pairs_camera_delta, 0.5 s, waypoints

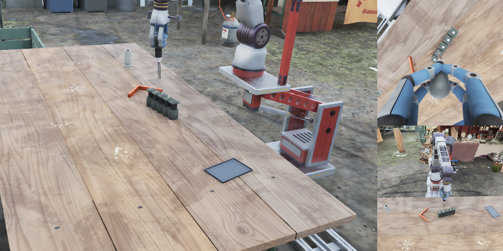R -128 -342 1795, -9 89 44, -23 41 -88, 0, tips 21 -3 142, 18 8 143, -18 11 145, -18 -13 146. Base. Camera 1544, 7 -90 -44

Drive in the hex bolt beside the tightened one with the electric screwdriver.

position x=+17 y=+37 z=-5 rotation rx=+0.1 ry=+0.1 rz=-0.2 thumb thumb_x=-3 thumb_y=+20 thumb_z=-14 index index_x=+0 index_y=-37 index_z=-25 middle middle_x=+0 middle_y=-39 middle_z=-28 ring ring_x=+0 ring_y=+44 ring_z=-31 | base forward=+0 left=+0 turn_left=+0.0
